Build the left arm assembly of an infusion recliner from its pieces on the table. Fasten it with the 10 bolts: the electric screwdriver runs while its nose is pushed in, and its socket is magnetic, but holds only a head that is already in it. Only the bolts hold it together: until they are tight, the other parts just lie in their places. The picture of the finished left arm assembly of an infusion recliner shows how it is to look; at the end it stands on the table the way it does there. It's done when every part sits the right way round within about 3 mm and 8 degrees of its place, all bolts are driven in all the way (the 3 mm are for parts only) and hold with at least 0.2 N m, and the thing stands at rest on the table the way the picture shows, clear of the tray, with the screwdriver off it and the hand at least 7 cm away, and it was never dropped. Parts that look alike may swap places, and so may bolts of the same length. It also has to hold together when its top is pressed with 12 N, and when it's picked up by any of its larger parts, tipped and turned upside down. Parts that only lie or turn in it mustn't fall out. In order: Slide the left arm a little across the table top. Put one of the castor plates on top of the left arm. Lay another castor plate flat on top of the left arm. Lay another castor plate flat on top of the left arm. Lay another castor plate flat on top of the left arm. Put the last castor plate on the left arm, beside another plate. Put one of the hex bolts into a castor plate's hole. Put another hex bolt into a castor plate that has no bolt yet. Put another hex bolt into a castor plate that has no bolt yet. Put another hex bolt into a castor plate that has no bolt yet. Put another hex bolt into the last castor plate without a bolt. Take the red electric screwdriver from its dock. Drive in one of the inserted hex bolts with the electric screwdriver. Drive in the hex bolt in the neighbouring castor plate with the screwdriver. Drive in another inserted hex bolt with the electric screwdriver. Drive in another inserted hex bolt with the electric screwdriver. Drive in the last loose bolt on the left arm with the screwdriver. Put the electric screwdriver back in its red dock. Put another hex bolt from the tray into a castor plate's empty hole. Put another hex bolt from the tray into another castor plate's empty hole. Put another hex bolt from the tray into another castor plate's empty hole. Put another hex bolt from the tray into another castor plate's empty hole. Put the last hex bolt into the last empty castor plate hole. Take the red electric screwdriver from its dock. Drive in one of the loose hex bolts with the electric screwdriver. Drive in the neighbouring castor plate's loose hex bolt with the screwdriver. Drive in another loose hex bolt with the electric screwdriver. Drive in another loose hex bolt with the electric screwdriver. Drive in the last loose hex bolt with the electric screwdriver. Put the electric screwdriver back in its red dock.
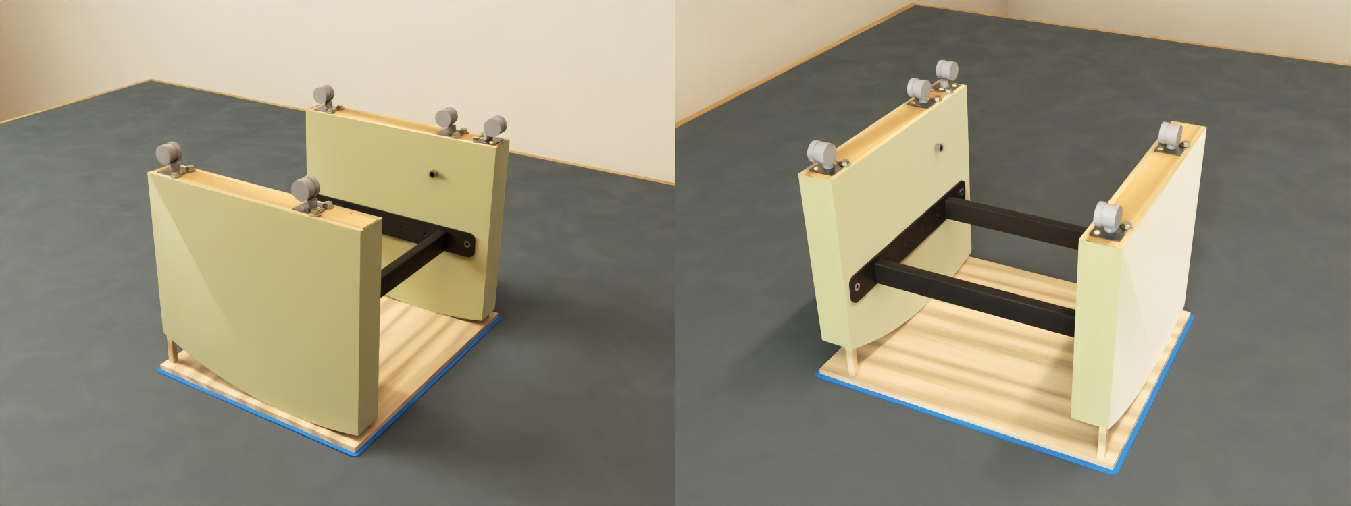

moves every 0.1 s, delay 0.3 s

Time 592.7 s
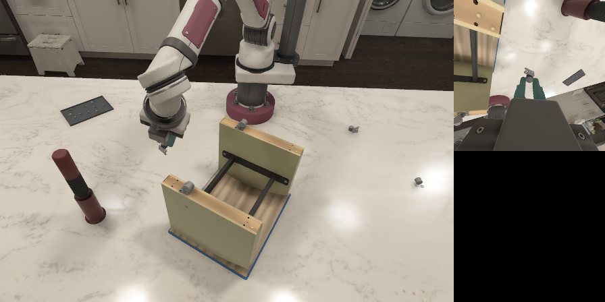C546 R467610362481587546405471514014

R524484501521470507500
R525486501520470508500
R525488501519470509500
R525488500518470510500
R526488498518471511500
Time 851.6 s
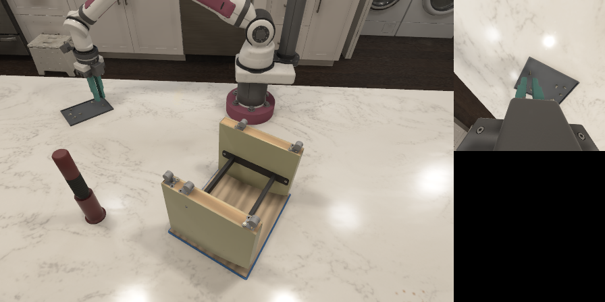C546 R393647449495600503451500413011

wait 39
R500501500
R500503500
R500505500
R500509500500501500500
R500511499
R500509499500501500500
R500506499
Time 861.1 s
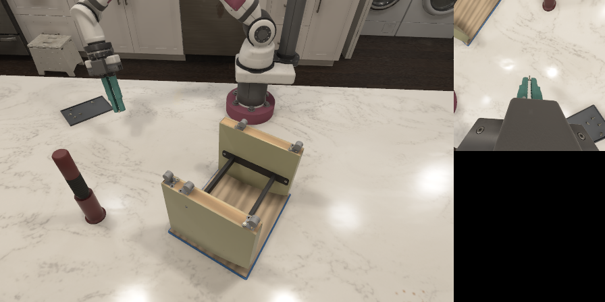C546 R426627406523589460403524498006

R531483462498522476500
R529483464499521476500
R529484465500521475500
R530484464501521474500
R530485465501520474500
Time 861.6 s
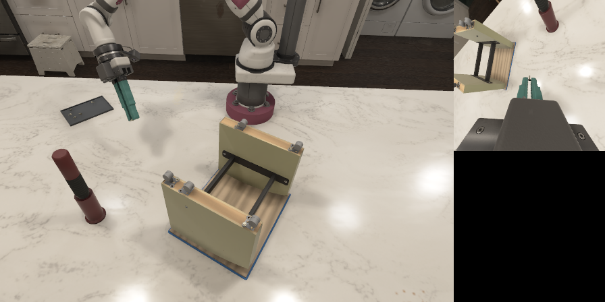C546 R443617386534575443427559535006

R529485466501519474500
R528486466502519473500
R528486465503518472500
R528487464504517472500
R528488464504517472500
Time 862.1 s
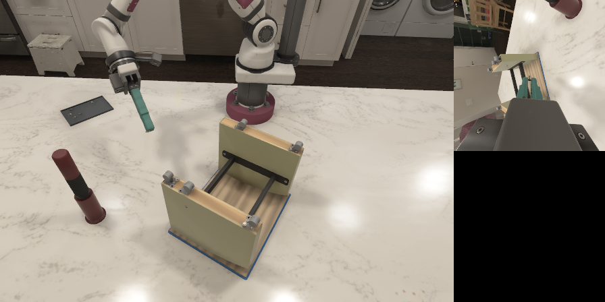C546 R458609367541559431477580555006

R529488464504517471500
R528487464504516471500
R527487465505515471500
R527488466505515470500
R527490466505515470500
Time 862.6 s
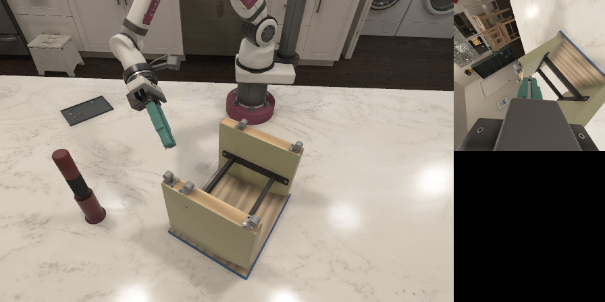C546 R473602348543543421536572559006

R526492467505514470500
R526496467506513470500
R525501467505512471500
R520508474504510477500
R513514483503507485500
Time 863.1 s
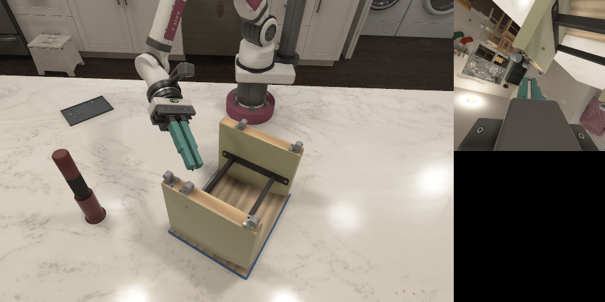C546 R487597329540528413581534548006

R507515492502504492500
R503513497
R501508500500500499500
R500503500
hold
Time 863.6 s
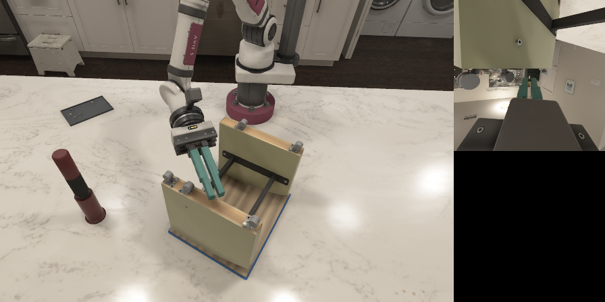C546 R496601317535520409593500536006

hold
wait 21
R500501500501500498500
R500503500501500497500
R500503500501500497500
R500502500501500498500
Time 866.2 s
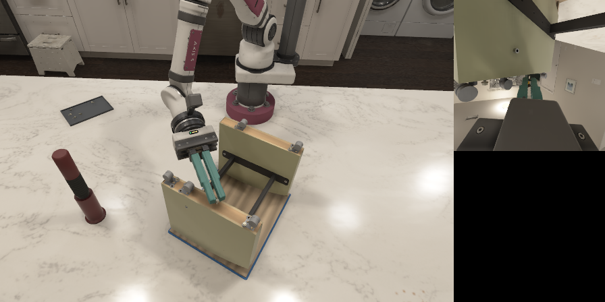C546 R496603317536520409593500536006

R500502500501500499500
hold
hold
R501501500
hold
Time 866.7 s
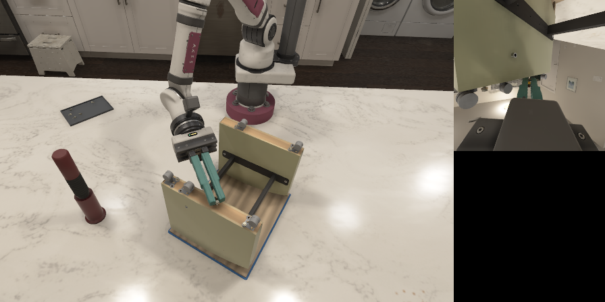C546 R496605317537520409593495536006

R500500499500500500514
hold
R500500500
hold
hold
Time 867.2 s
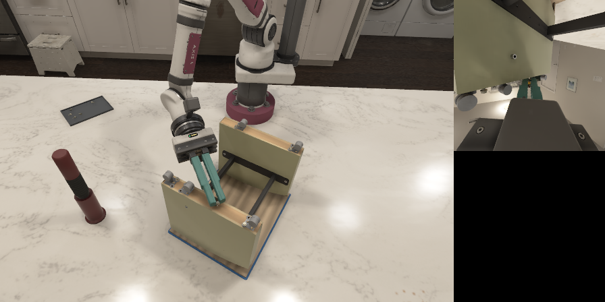C546 R496605317536520409593495536006

hold
R500500500501499500500
R500500500505497502500
R500499501509494504500
R500499501514491507500
R500499501517488510500
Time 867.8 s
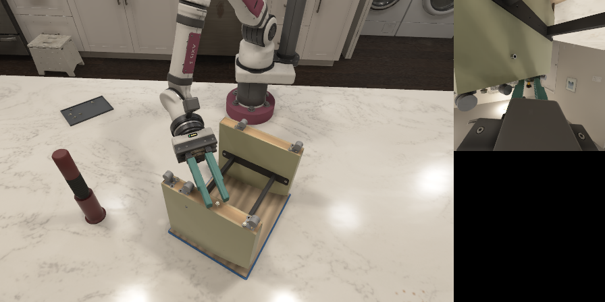C546 R496605317538522410593494537020

R500499501519487513500
R499498502520487514500
R498498502520487515500
R498499502519486516500
R498500502518486517500
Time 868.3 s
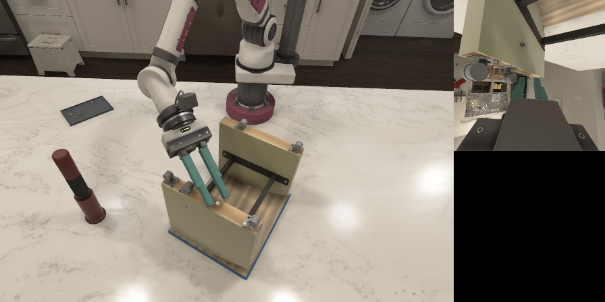C546 R496604318547553429584496554020

R498500501518486518500
R498500501517485520500
R497499501516484522500
R497498501516484524500
R498498500515485524500
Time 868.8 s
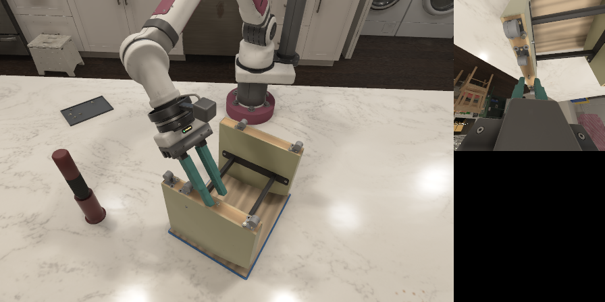C546 R495604318540585465568498573020

R499499500512485523500
R500500500509487520500
R500501500507490515500
R500501499505494510500
R500500500502497505500
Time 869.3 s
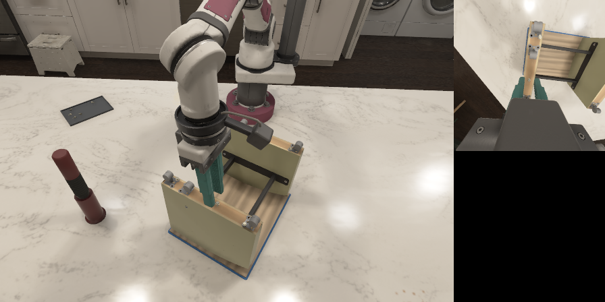C546 R494603319505600497546500589020

hold
R500500500
hold
hold
hold
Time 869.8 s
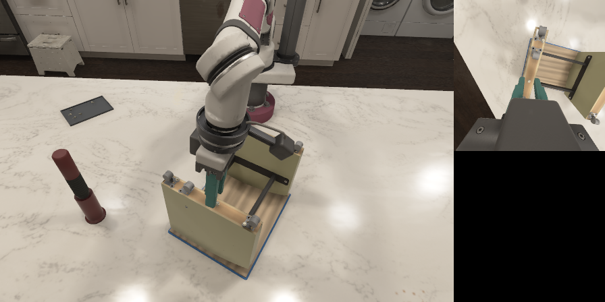C546 R494603318493600502539501592020

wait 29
R500501500
R500503500
R500505500
R500506500
R500505500
R499504500
hold
R500502500
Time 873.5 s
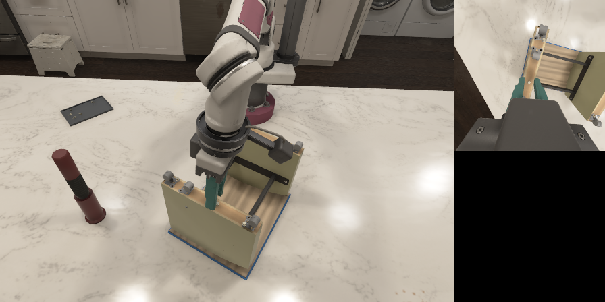C546 R494605318493600503539500592020

hold
hold
hold
hold
hold
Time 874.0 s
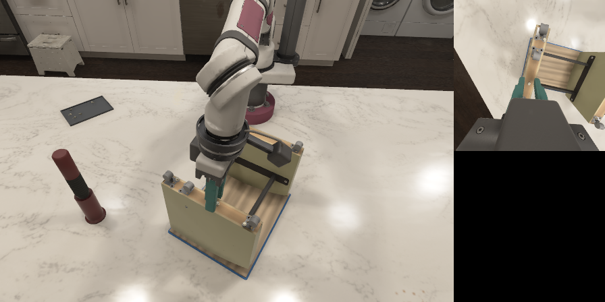C546 R494606318493600502539500592020

hold
hold
hold
R500500500500500500480
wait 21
R500499500
R499495500
R498490500500499500500
R488487505500494500500
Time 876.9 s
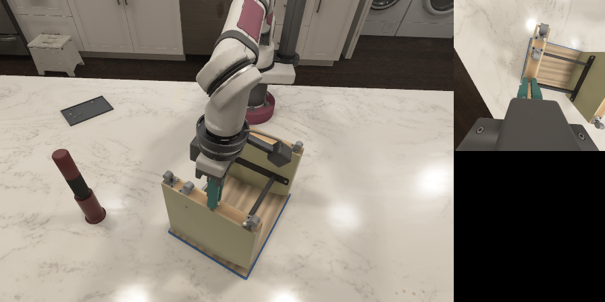C546 R494606318493600502539500592006

R477486510500489500500
R467489514500486500500
R462494516501484500500
R470504512501487500500
R482514507501493501500
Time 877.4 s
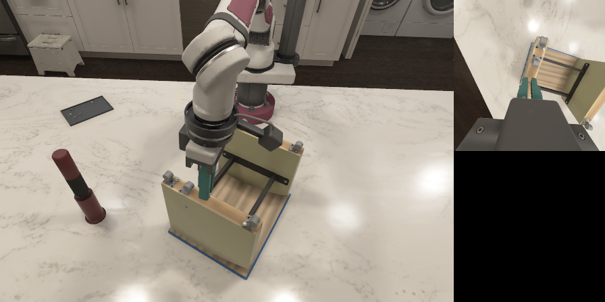C546 R489601320493600501531501595006

R492515503500497501500
R497511501
R500506500
hold
hold
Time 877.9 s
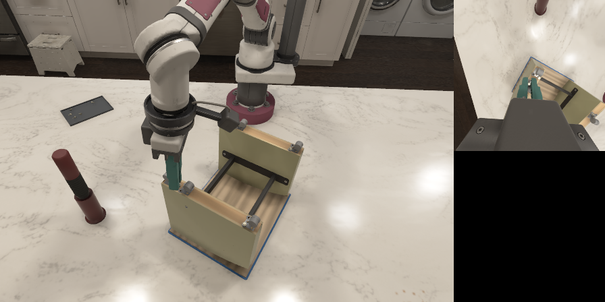C546 R476604326493600501513500599006

R500500500
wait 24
R501501500
hold
R500501500
R500501500
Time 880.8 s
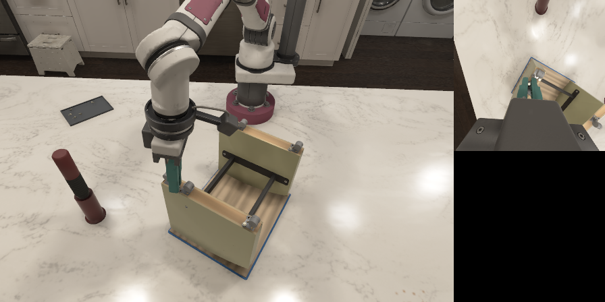C546 R476605326493600500512500599006

hold
hold
R501500499
hold
R501501500
R501501501
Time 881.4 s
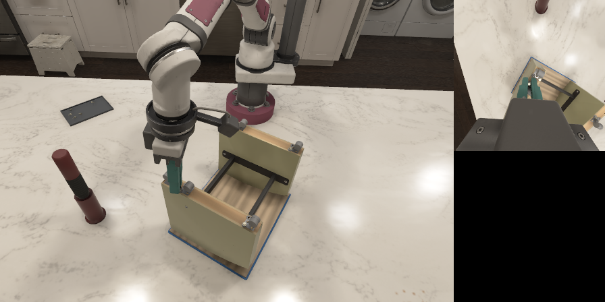C546 R477606326493600500512500599006

hold
R500500501
R500501501
R499501500
hold
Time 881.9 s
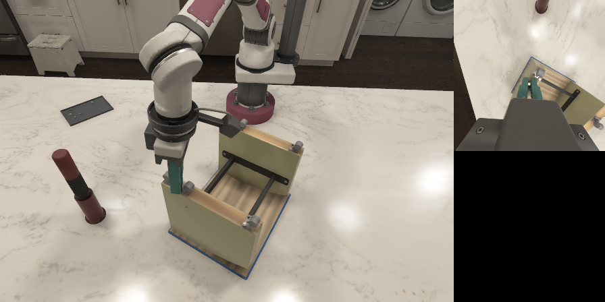C546 R477606326493600500512501599006

hold
R500500500
R501501500
hold
R500500500
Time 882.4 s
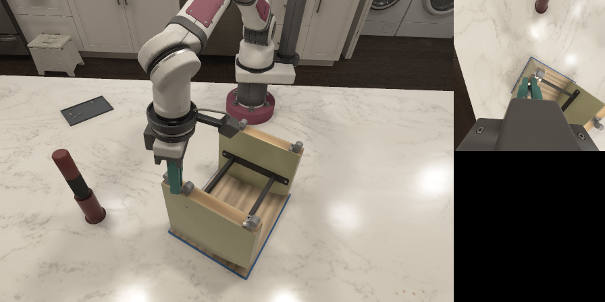C546 R477607326493600501512500599006

hold
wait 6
R500501499
hold
R501501500
R500502500
